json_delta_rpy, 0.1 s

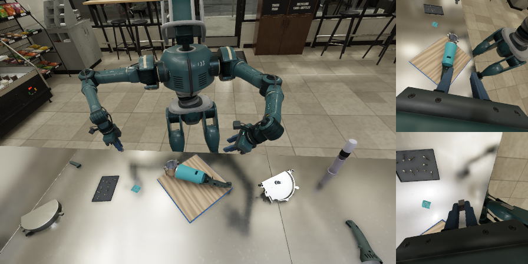R 293 -421 907, 0 13 -99, -100 -5 0, 14. L 523 105 1049, -45 -53 -71, -83 54 13, 40. Base. Camera 1051 -69 1618, -74 7 -67, 14 99 -6

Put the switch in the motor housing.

{"right": {"position": {"x": 9.1, "y": 20.2, "z": 6.0}, "rotation": {"roll": 1.6, "pitch": -0.4, "yaw": 3.0}, "grip": 0.00}, "left": {"position": {"x": 1.0, "y": -10.3, "z": -14.0}, "rotation": {"roll": -0.3, "pitch": 3.8, "yaw": 2.7}, "grip": 0.32}}
